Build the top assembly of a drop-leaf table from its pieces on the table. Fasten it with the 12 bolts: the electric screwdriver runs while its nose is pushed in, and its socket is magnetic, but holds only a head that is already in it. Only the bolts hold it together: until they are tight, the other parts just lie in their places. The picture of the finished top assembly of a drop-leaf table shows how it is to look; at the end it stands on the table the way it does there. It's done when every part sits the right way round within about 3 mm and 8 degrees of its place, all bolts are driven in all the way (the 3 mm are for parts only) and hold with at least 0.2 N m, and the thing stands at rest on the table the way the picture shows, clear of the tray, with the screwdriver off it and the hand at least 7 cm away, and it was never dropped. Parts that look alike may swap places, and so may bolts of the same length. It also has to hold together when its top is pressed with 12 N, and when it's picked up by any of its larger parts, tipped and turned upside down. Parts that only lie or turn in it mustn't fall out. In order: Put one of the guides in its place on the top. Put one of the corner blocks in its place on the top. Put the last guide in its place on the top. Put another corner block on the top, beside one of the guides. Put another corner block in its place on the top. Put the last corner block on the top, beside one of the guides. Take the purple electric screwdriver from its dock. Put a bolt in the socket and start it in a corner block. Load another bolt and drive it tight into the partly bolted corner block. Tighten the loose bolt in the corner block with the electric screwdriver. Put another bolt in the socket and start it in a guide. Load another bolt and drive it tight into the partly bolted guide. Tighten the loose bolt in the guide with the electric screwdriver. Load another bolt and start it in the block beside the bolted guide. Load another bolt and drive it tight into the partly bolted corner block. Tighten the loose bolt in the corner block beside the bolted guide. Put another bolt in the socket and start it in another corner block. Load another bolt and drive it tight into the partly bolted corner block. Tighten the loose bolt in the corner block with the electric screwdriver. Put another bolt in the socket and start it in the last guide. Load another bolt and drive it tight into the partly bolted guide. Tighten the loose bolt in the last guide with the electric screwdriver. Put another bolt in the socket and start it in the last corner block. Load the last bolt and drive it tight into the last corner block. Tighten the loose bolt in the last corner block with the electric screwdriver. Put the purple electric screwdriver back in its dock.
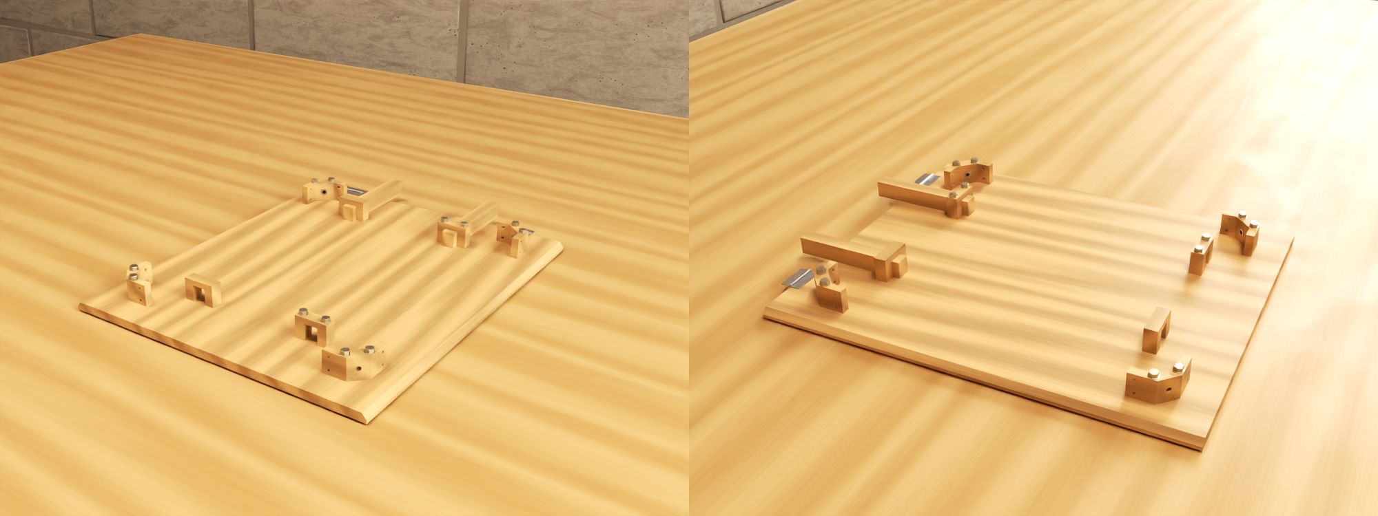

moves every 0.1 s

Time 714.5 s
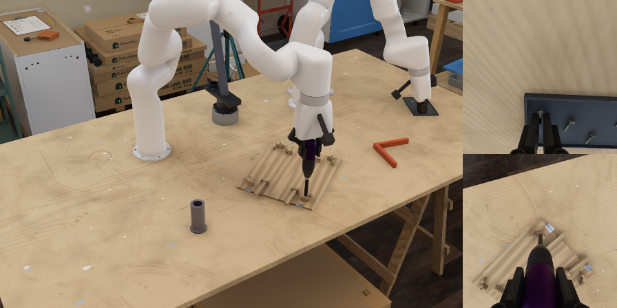C532 R555698567501600501405501469035e466612622 L683738705526597502492500600007e601607717

R497506501
R497506500
hold
R498507500
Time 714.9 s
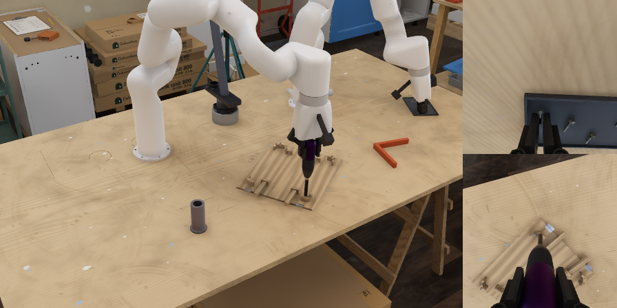C532 R555698567502600501405502469035e466611622 L683738705526597502492500600007e601607717

R499507500
hold
R500506501 L500501500500500500495
hold
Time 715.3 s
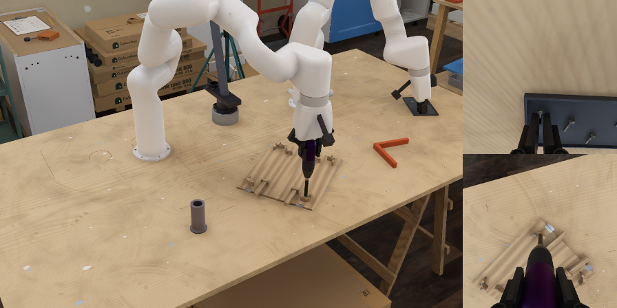C532 R555698567501600501405502469035e466612621 L683738705526597502492500600006e601607717

R499505501
L500501499
hold
hold
